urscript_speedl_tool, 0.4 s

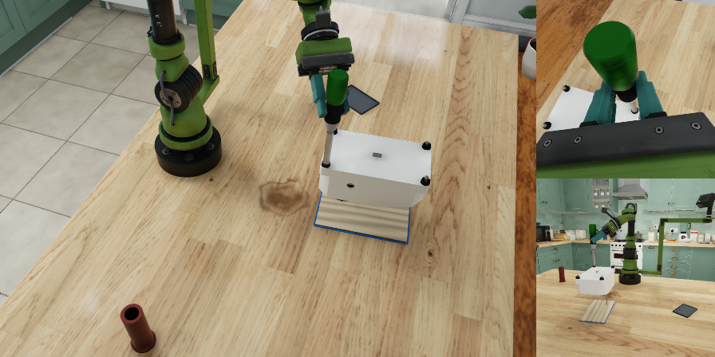R 118 563 684, 15 57 -81, -98 -1 -19, 30. Camera 904, 0 74 67, 100 0 0

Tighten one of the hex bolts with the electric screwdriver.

speedl(in_tool([-0.001, 0.001, 0.000, 0.00, 0.00, 0.00]), a=5)
rq_move(255)
